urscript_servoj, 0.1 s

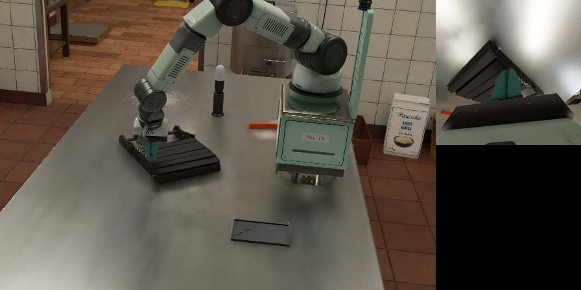R joints -39 58 -16 95 -5 36 117, 465 136 73, 3 -31 -95, 99 11 0, 6. Camera 143 1740 874, 7 -90 -42, -99 -11 6
servoj([-0.6734, 1.0088, -0.2819, 1.6542, -0.0934, 0.6234, 2.0494])
rq_move(238)

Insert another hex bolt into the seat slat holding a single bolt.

servoj([-0.6808, 1.0274, -0.2803, 1.6446, -0.0885, 0.6168, 2.0576])
rq_move(241)
